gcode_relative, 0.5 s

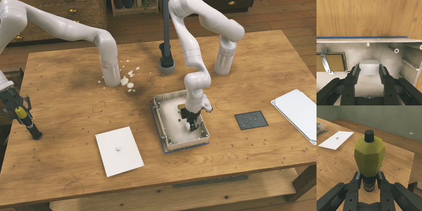R 373 -725 147, 69 46 -56, 55 -83 0, 34. L 456 43 56, 0 1 -100, 100 9 0, 46. Camera 1148 -214 1131, -61 8 -79, 14 99 0

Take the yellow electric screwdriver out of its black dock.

T1 G91 G1 X0.0 Y0.0 Z0.0 A0.0 B0.0 C0.0 S24.0
T2 G91 G1 X0.0 Y0.1 Z14.0 A0.0 B0.0 C0.0 S59.1
